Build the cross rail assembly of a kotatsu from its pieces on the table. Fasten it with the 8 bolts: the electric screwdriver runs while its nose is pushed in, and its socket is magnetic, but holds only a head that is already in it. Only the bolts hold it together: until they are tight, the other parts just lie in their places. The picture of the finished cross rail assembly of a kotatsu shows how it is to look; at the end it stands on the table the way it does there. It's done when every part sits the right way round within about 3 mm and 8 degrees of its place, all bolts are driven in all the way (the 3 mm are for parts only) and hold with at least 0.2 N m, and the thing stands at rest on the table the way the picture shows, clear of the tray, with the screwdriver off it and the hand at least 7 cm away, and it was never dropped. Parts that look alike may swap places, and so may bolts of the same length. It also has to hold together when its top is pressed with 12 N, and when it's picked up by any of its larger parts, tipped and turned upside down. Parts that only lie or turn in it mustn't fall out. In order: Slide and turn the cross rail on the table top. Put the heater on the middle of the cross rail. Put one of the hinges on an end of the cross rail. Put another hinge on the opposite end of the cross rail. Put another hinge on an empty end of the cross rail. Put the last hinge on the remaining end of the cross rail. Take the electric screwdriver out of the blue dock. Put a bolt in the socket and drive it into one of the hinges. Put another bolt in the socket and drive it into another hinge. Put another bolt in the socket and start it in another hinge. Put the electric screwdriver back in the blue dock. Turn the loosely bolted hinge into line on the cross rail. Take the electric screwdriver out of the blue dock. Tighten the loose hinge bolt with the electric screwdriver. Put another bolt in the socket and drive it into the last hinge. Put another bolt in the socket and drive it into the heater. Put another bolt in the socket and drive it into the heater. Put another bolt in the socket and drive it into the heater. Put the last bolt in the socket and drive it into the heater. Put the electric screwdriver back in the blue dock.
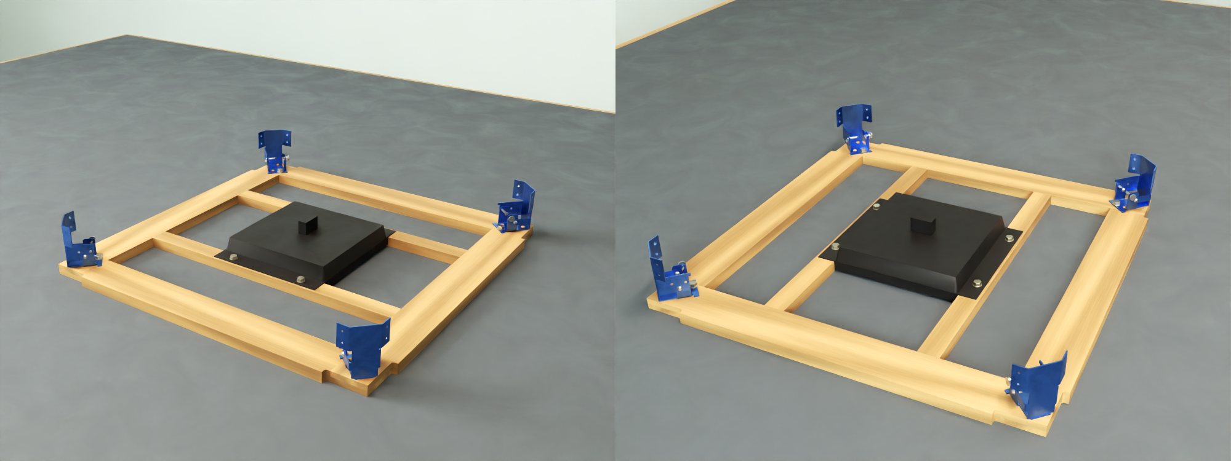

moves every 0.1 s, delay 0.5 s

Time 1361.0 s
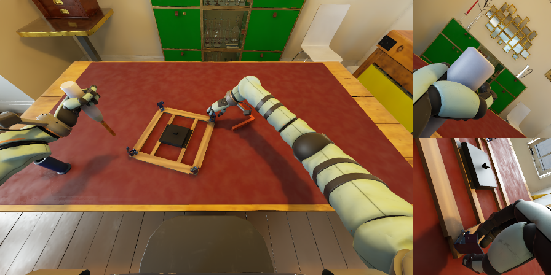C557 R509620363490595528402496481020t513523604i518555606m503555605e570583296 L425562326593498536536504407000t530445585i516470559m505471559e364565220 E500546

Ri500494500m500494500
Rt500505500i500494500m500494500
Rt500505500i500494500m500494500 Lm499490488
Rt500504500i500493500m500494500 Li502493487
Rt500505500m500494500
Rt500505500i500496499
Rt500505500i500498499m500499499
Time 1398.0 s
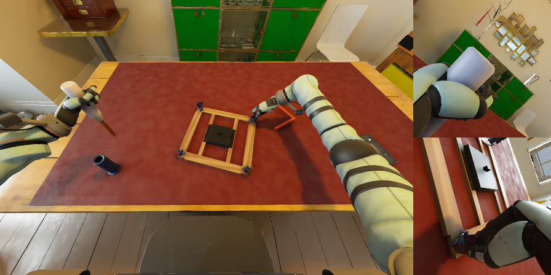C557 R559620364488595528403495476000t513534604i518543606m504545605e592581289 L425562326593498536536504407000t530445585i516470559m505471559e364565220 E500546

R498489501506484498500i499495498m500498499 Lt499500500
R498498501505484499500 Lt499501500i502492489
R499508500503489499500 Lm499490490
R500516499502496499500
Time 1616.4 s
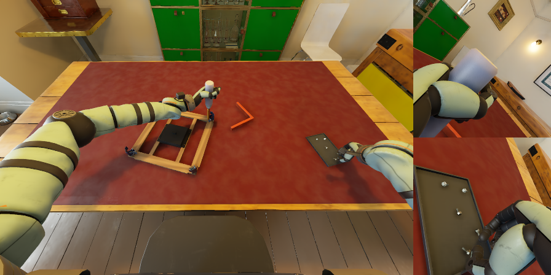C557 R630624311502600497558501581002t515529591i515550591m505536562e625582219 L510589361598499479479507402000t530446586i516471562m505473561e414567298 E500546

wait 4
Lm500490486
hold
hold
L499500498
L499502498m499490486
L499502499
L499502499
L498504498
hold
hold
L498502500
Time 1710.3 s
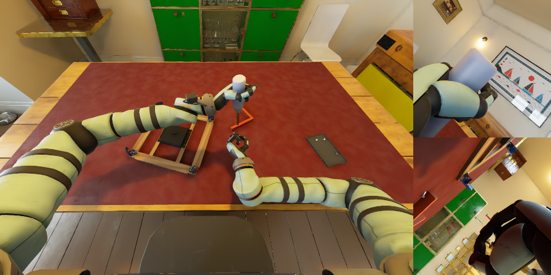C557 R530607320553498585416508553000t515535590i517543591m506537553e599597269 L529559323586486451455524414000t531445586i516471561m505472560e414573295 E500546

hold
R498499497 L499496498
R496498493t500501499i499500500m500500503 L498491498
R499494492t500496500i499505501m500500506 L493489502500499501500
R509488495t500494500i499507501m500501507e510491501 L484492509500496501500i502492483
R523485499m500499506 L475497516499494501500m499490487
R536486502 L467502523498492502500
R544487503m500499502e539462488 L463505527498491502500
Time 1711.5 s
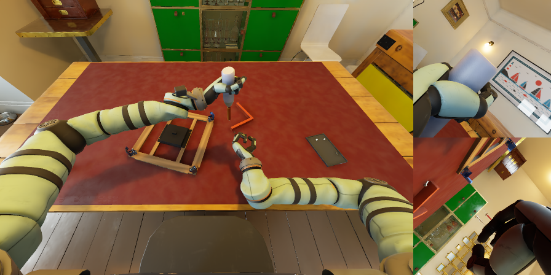C557 R539602319553499585416508553001t515530590i516549592m506537561e608591266 L518557331590487459462521410000t531445586i516471561m504472560e406570293 E500546

R545488505 L462507526498491502500m501490487
R543487504 L463507527498490502500
R538488502 L463507527498490502500
R531490501 L462508526498490502500
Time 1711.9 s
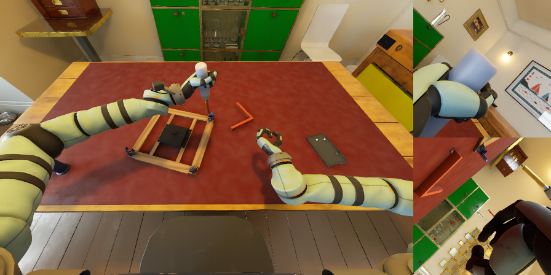C557 R559597321553499585415508553001t515529590i515550592m506536562e624570258 L500561344596488474476517404000t531445586i516471561m504472560e396568288 E500546

R521493500 L462508527498490502500
R511496499 L463507527498490503500
L463506527498490503500
L463505527498490502500
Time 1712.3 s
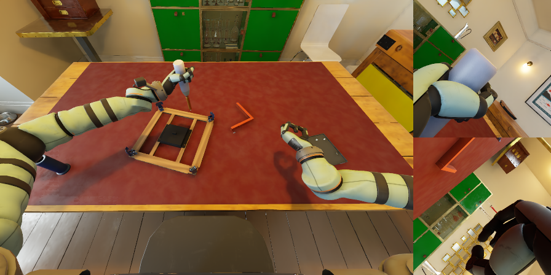C557 R578593323553498585415508553001t515529590i515550592m506536562e630550249 L483565357599490488489513401000t531445586i516471561m505472560e390565284 E500546

L463504527498490502500m500490488
L467506524498491502500
L475513517498493502500
L485515510499495502500
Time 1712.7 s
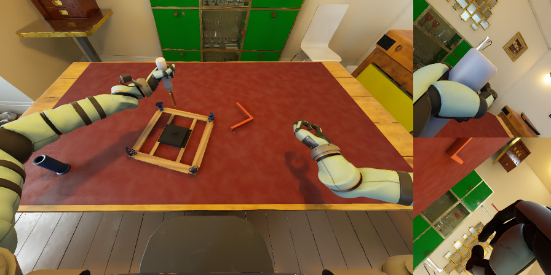C557 R584591324553498585416508553001t515529590i515550592m506536562e631544245 L465570369600493503504510401000t531445586i516471561m505472560e387563282 E500546

L495513503
L500508499
L501502498
hold
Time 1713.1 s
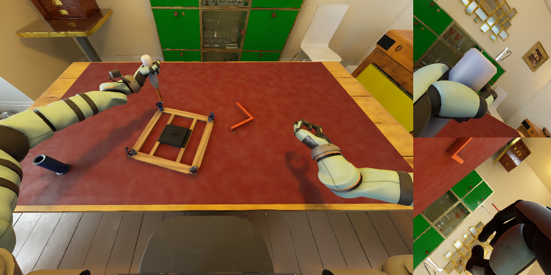C557 R584591324553498585416508553001t515529590i515550592m506536562e631544245 L450575381599496516517506402000t531445586i516471561m505472560e388562283 E500546

hold
L500498499
hold
hold
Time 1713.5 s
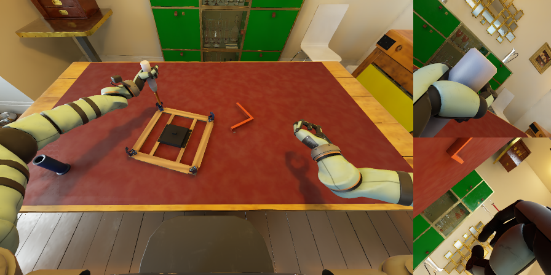C557 R584591324553498585416508553001t515529590i515550592m506536562e631544245 L449579381598496518518506402000t531445586i516471561m505472560e389564283 E500546

hold
hold
hold
hold
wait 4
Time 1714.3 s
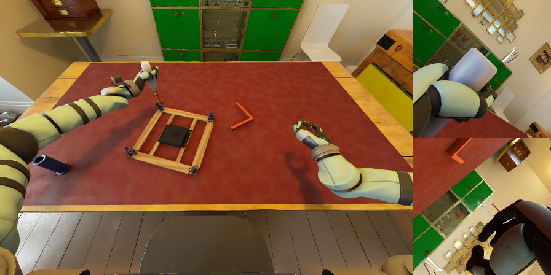C557 R584591324553498585416508553001t515529590i515550592m506536562e631544245 L449579381598496518518506402000t531445586i516471561m505472560e389564283 E500546

Li502492483
hold
hold
hold
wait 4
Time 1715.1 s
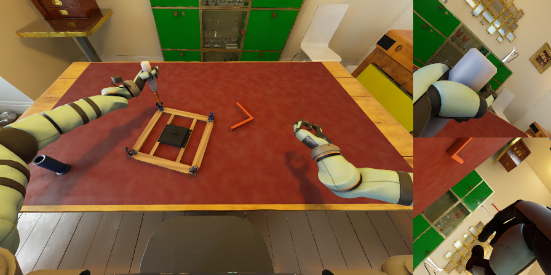C557 R584591324553498585416508553001t515529590i515550592m506536562e631544245 L449579381598496518518506402000t531445586i516471561m505472560e389564283 E500546

hold
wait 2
Lm500490487
hold
hold
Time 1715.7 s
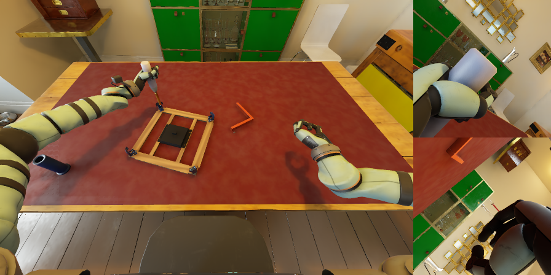C557 R584591324553498585416508553001t515529590i515550592m506536562e631544245 L449579381598496518518506402000t531445586i516471561m505472560e389564283 E500546

hold
hold
hold
hold
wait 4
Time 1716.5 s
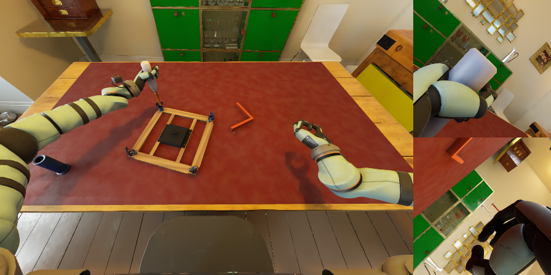C557 R584591324553498585416508553001t515529590i515550592m506536562e631544245 L449579381598496518518506402000t531445586i516471561m505472560e389564283 E500546

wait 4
Lt498494496
L500498498
L499503496501500499500
L499508494
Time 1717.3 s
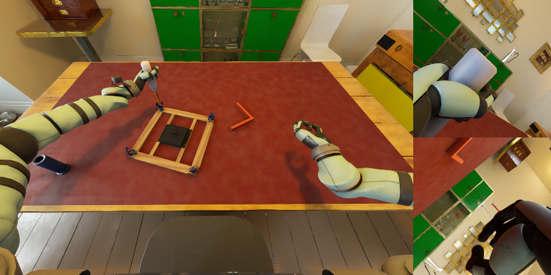C557 R584591324553498585416508553001t515529590i515550592m506536562e631544245 L449579381598496518518506402000t531445586i516471561m505472560e389564283 E500546

L499513496501500499500
L500516498
L499513500
L498507501
L498503500
L500501499
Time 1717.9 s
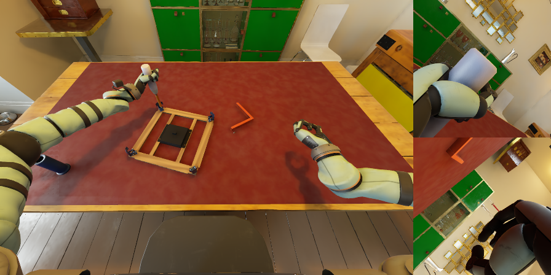C557 R584591324553498585416508553001t515529590i515550592m506536562e631544245 L449583380598494518518507402000t531445585i516471561m505472560e390568283 E500546

L500500499
L499501499
hold
hold
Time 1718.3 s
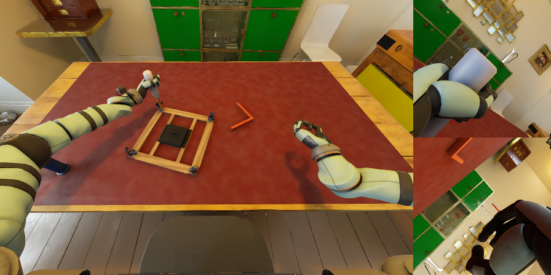C557 R584591324553498585416508553001t515529590i515550592m506536562e631544245 L448588381598494517518507402000t531445585i516471561m505472560e392570283 E500546

hold
hold
hold
R500498499
hold
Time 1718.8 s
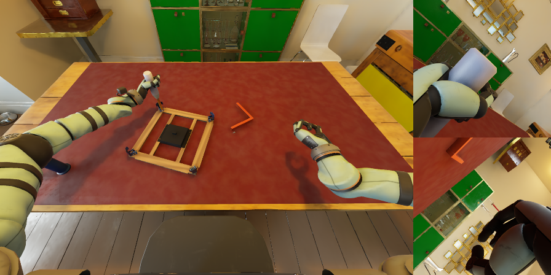C557 R584591324553498585416508553001t515529590i515550592m506536562e631544246 L448589381598495518518508402000t531445585i516471561m505472560e392571284 E500546

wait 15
Lm500490488
hold
hold
hold
hold
L500498499
L500497499
L499497500i501491484
hold
L500499499t497494497
hold
L500499498
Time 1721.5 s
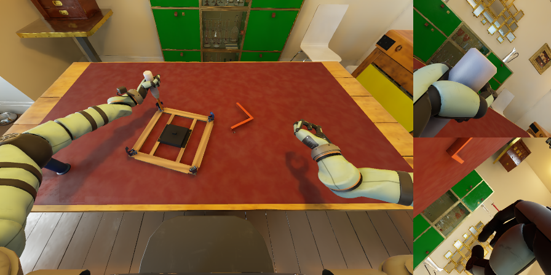C557 R584591324553498585416508553001t515529590i515550592m506536562e631544246 L448588381598495518518507402000t531445585i516471561m505472560e392570284 E500546

L500499498m500490487
hold
Li502492484
hold
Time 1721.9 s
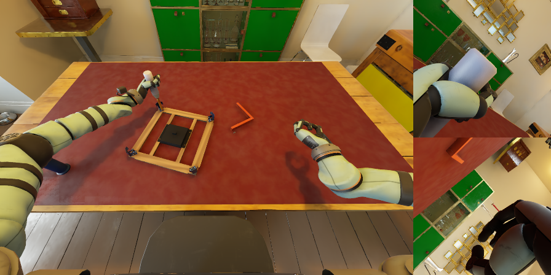C557 R584591324553498585416508553001t515529590i515550592m506536562e631544245 L448589381598494518518507402000t530445586i516471561m505472560e392571284 E500546

hold
hold
hold
Lt498494496
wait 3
Lt498494496i503492484
hold
hold
Lt498494496m501490487
hold
hold
Lt498494496
Lm500490487
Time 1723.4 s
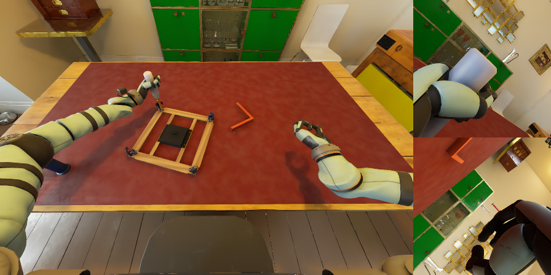C557 R584591324553498585416508553001t515529590i515550592m506536562e631544245 L448589381598494518518507402000t530445585i517471561m505472560e392571284 E500546

Li502492484
Lt498494497
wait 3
Li501492483
hold
Lm499490487
L500499498
L500501499
L499502499
L499504498
L499503499
L498502500
L498502499m501490487
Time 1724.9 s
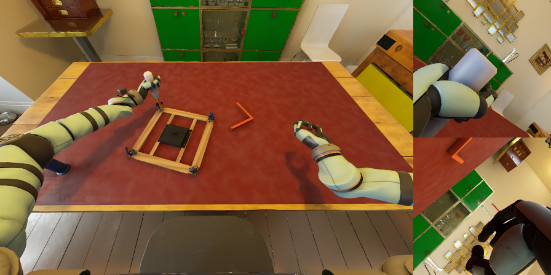C557 R584591324553498585416508553001t515529590i515550592m506536562e631544245 L448589381598494518518508402000t531445586i516471561m504472560e392571284 E500546

L498503498
hold
L499502499
L499502500
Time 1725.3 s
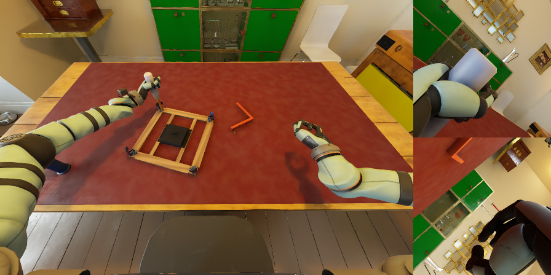C557 R584591324553498585416508553001t515529590i515550592m506536562e631544246 L448590382598494518518508402000t531445586i516471561m504472560e393571284 E500546

hold
L498503499
hold
Lm499490487
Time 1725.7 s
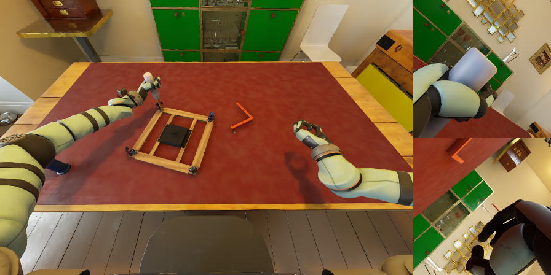C557 R584591324553498585416508553001t515529590i515550592m506536562e631544246 L448590382598495518518508402000t531445586i516471561m505472560e393571284 E500546

L499502498
L499503498
hold
hold
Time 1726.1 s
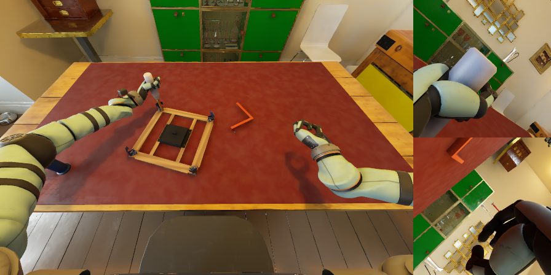C557 R584591324553498585416508553001t515529590i515550592m506536562e631544246 L447591382598495518518508402000t531445586i516471561m505472560e393572285 E500546

Li502492484
hold
Lm500490487
L499502499
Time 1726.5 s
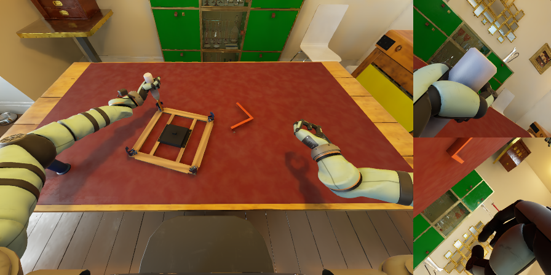C557 R584591324553498585416508553001t515529590i515550592m506536562e631544246 L447591382598495518518508402000t531445586i516471561m504472560e393572284 E500546

Le503509499
hold
L498503499
hold
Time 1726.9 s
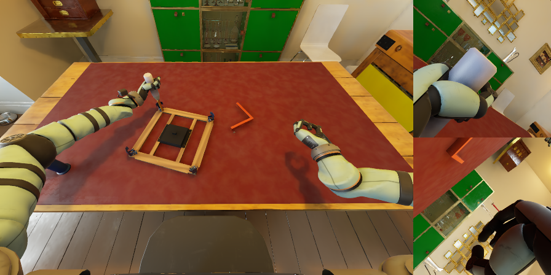C557 R584591324553498585416508553001t515529590i515550592m506536562e631544246 L447591382598495518518508402000t531445586i517471561m504472560e393572284 E500546

L499503499
hold
hold
hold
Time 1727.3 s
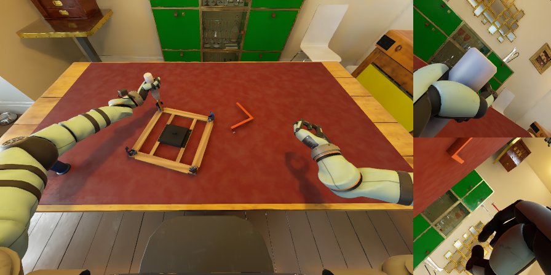C557 R584591324553498585416508553001t515529590i515550592m506536562e631544246 L447591382598495518518508402000t531445586i517471561m505472560e393573284 E500546

L499503499
hold
hold
hold
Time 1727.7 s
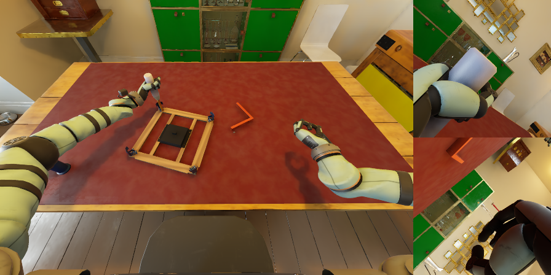C557 R584591324553498585416508553001t515529590i515550592m506536562e631544246 L447591382598495518518508402000t531445586i517471561m505472560e393573284 E500546

L498503498
hold
Lt497493496i501492483
hold
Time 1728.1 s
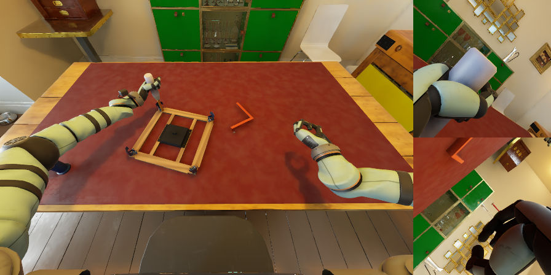C557 R584591324553498585416508553001t515529590i515550592m506536562e631544246 L448591382598495518518508402000t531445586i517471561m505472560e393574284 E500546

hold
hold
hold
hold
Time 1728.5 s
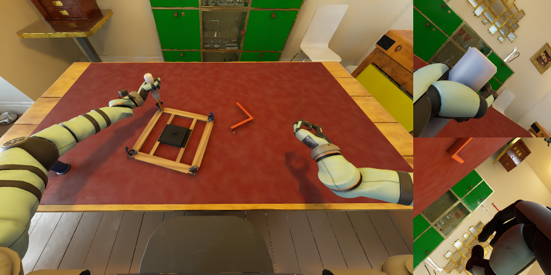C557 R584591324553498585416508553001t515529590i515550592m506536562e631544246 L447591382598495518518508402000t531445586i517471561m505472561e393574284 E500546

hold
hold
hold
Lt498494495
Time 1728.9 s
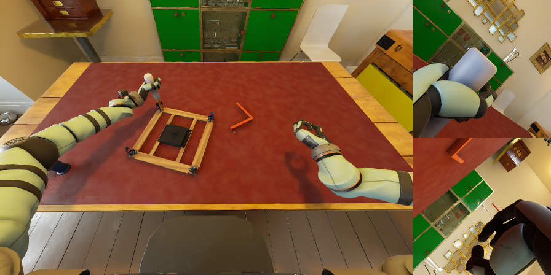C557 R584591324553498585416508553001t515529590i515550592m506536562e631544246 L447591382598495518518508402000t530445586i516471561m505472561e393574284 E500546

hold
hold
Lm500491486
hold
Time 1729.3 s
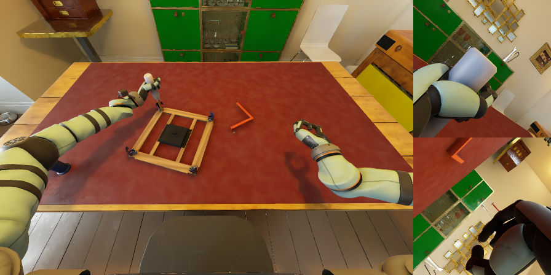C557 R584591324553498585416508553001t515529590i515550592m506536562e631544246 L447591382598495518518508402000t530445586i516471561m505472561e393574284 E500546

Lt498495497
hold
hold
Lt498495498
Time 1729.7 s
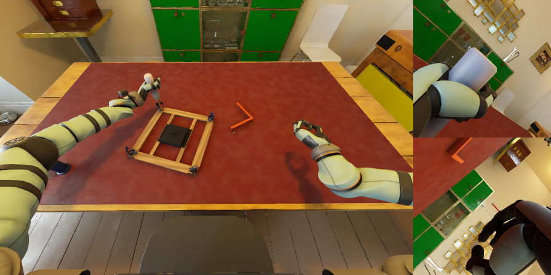C557 R584591324553498585416508553001t515529590i515550592m506536562e631544246 L447591382598495518518508402000t530445586i516471561m505472560e393574284 E500546

hold
Li502492483
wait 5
L500500499
L501496499
L500493499
L499491499
L499485499
L500479498
L500472498
L501468498
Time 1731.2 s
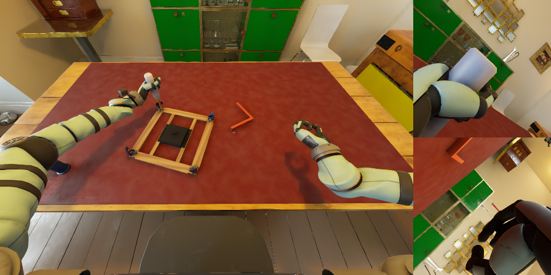C557 R584591324553498585416508553001t515529590i515550592m506536562e631544246 L448590381598495518518507402000t531445586i516471561m505472560e392573283 E500546

L501472498
L500480499
L499489499
hold
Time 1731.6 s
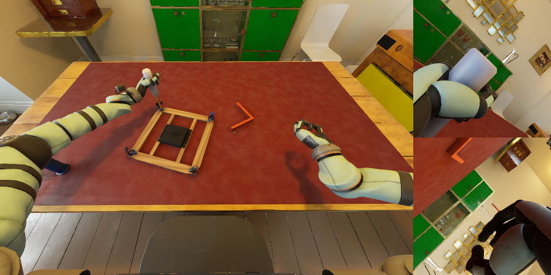C557 R584591324553498585416508553001t515529590i515550592m506536562e631544245 L448582381598494518518507402000t531445586i516471561m504472560e390569283 E500546

hold
hold
hold
hold
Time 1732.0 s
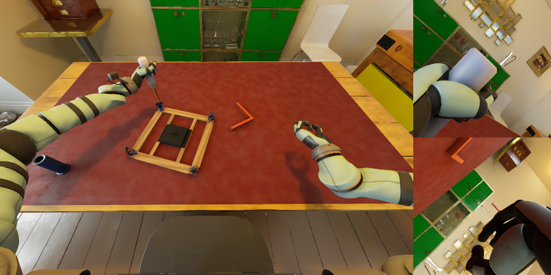C557 R584591324553498585416508553001t515529590i515550592m506536562e631544245 L448574381598494518518507402000t531445586i516471561m504472560e388564282 E500546

hold
Lm501490487
hold
hold
hold
hold
Lt498494496m500490487
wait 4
Li501492482
hold
Lm500490488
hold
hold
hold
Li502492483
hold
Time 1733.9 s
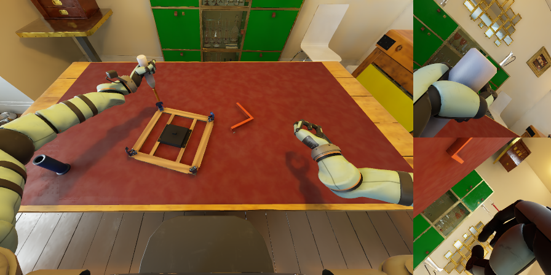C557 R584591324553498585416508553001t515529590i515550592m506536562e631544245 L448574381598494518518507402000t530445585i516471561m505472560e388564282 E500546

hold
hold
hold
hold
Lm499490487
hold
hold
hold
hold
Lm500490488
hold
Lm501490488
hold
hold
hold
Lm500490487
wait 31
Li502492484
hold
hold
hold
hold
hold
hold
hold
hold
hold
hold
hold
hold
hold
hold
hold
hold
hold
hold
Re499498505
Re498494509 Lt498494496
Re497492511
Re497491511
Re496492511 Le502503501
Re496493511
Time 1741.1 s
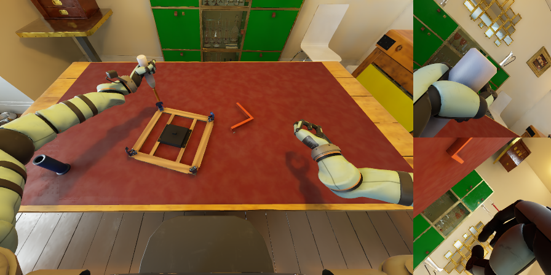C557 R584591323553498585416508553001t515529590i515550592m506536562e631543246 L448573381598494518518507402000t531445585i516471561m505472560e387564282 E500546

Re496493511 Le500502502
Re495491512
Re495492512
R502498498498500500500 Le500499502
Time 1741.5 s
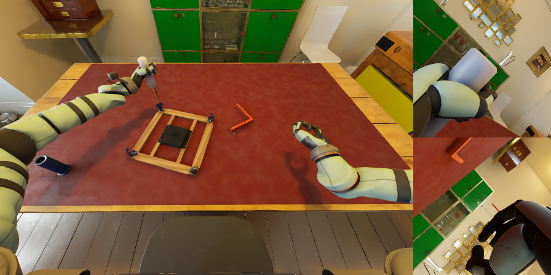C557 R584592324553498585416508553001t515529590i515550592m506536562e629540251 L448574382598494517518508402000t530445585i516471561m505472560e388565283 E500546

R506503496494498501500e500492495
R512505498490496501500 Le498504503
R517504498487495501500
R519509496484495501500
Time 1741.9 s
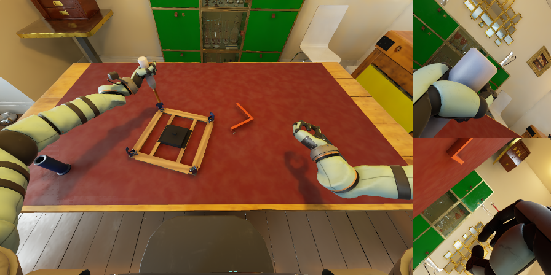C556 R584594325553498585416508553001t515529590i515550592m506536562e628538255 L448576383598494518518507402000t531445585i516471561m505472560e389566283 E500546

R520506495484495502500
R519508494484494502500
R519508496483494502500
R519508497483494502500
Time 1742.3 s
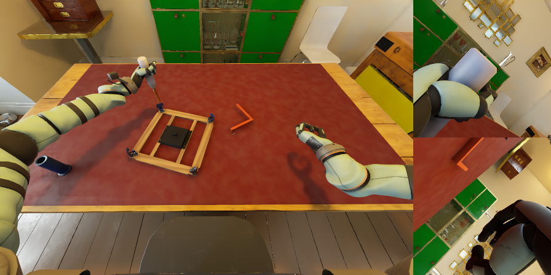C557 R589594323549511587413514547001t515529590i515550592m506536562e629531247 L448574381598494518518507402000t531445585i516471561m505472560e388565282 E500546

R518508497483494502500
R518508496483495502500
R519508497483495501500e501504499
R520508496483495501500
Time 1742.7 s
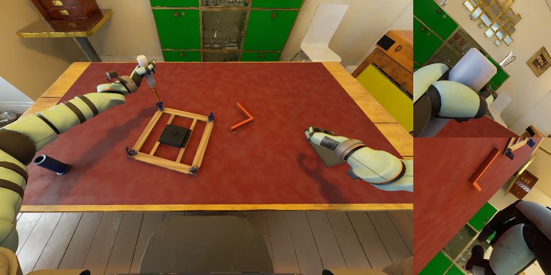C557 R598598322541533585409523535001t515529590i515550592m506536562e629526236 L448574382598494518518507402000t531445585i516471561m505472560e388565282 E500546

R521508496483494502500
R520509495483494502500
R519509496483495502500
R519510497483495501500
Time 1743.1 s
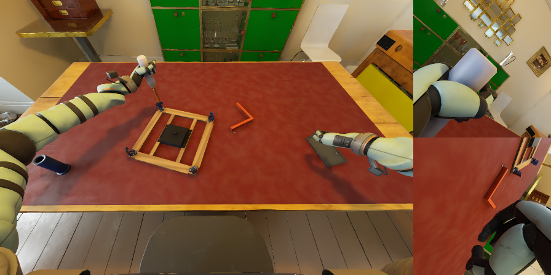C557 R606602322534555577406529521001t515529590i515550592m506536562e629526233 L448574381598494518518507402000t531445585i516471561m505472560e388565282 E500546

R519509498483495501500
R519508498483495501500
R519508497484495501500 Lm500490486
R518508497484495501500
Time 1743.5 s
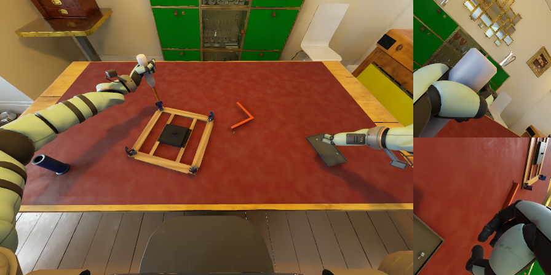C557 R616606321526574563405529505001t515529590i515550592m506536562e629526237 L448573381598494518518507402000t531445585i516471561m505472560e387565282 E500546

R519508498483495501500
R519509498483494501500
R518510498483494501500
R517512498484495501500 Li501491484
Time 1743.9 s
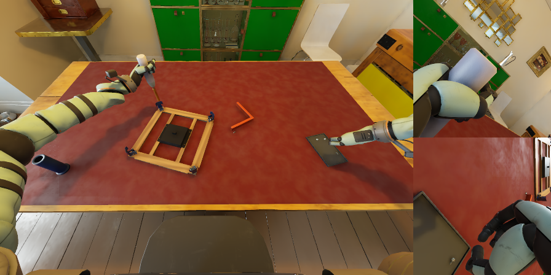C557 R625610320520588544404527489001t515529590i515550592m506536562e628527248 L448573381598494518518507402000t531445585i516471561m505472560e387565282 E500546

R515517498487496500500 Lm500490487
R510518498490497500500
R504515498
R500510498
